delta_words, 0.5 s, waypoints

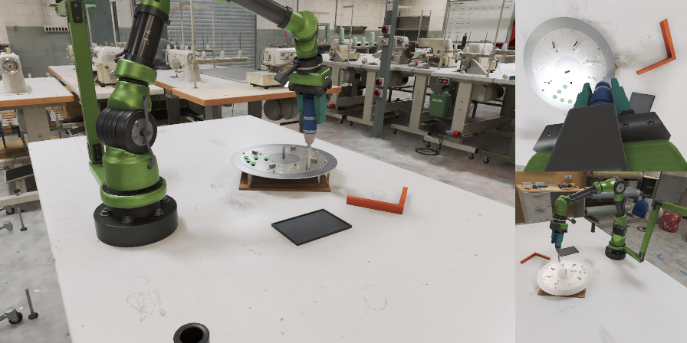R 142 204 942, 17 96 21, 77 0 -64, 37. Camera 401, 0 35 94, 100 -1 0

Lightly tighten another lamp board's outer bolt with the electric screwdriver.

R right 1 down 7 tipaway 0 close 37
